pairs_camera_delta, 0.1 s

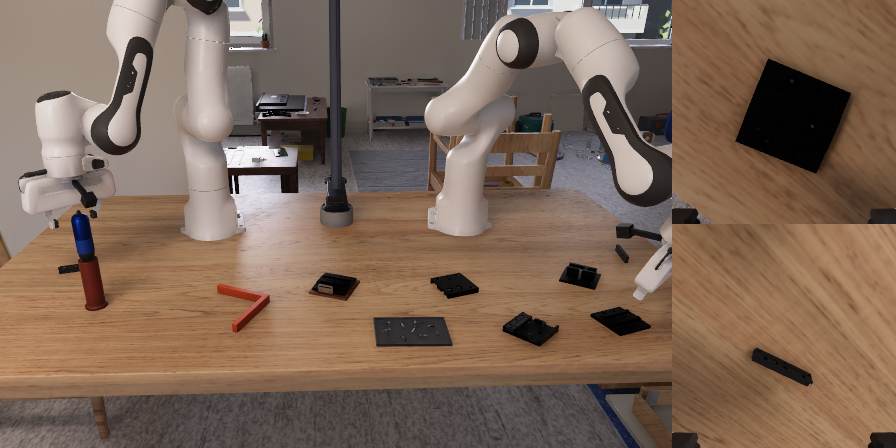R -610 -15 1286, -2 93 36, -67 26 -70, 80. L 612 117 1073, -22 78 59, 73 -27 63, 80. Camera 631, 0 -92 -38

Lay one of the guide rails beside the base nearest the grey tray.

R: position x=-18 y=+35 z=+28 rotation rx=-0.4 ry=+14.9 rz=+7.2
